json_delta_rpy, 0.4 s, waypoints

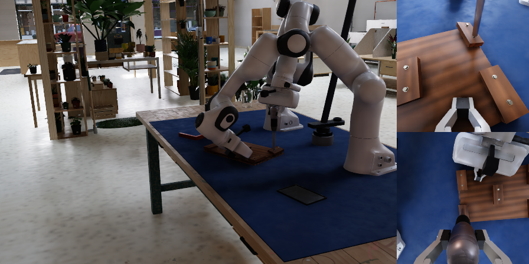R 310 79 201, 33 14 -93, 35 -94 -1, 34. L 447 69 30, -77 -7 -64, -10 100 0, 0. Camera 1181 1678 610, -30 -92 -26, -95 32 -3

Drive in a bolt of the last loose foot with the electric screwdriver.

{"right": {"position": {"x": -0.2, "y": -3.0, "z": 1.0}, "rotation": {"roll": -0.9, "pitch": -0.3, "yaw": -0.1}, "grip": 0.00}, "left": {"position": {"x": -1.4, "y": 0.8, "z": -4.0}, "rotation": {"roll": -0.1, "pitch": 0.1, "yaw": -0.1}}}
